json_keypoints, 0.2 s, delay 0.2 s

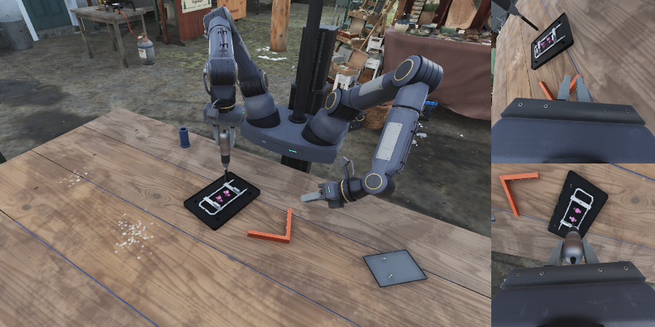R 521 -65 1002, -1 0 -100, 33 -94 -1, 34. L 473 214 849, 5 -79 -62, -69 42 -59, 11. Base. Camera 1104 316 1474, -69 -36 -63, -48 88 2
{"right": {"points": [521.9, -65.0, 1121.7, 511.9, -38.9, 1001.8, 529.8, -90.4, 1001.5]}, "left": {"points": [466.9, 308.2, 922.8, 462.0, 220.4, 839.7, 483.5, 207.5, 857.8]}, "base": [0.0, 0.0, 0.000]}

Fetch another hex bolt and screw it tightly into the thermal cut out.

{"right": {"points": [555.9, -82.7, 1089.1, 552.2, -73.1, 969.1, 558.7, -92.0, 969.0]}, "left": {"points": [497.1, 381.1, 938.4, 495.2, 326.6, 830.4, 506.1, 302.7, 846.7]}, "base": [0.0, 0.2, 0.000]}
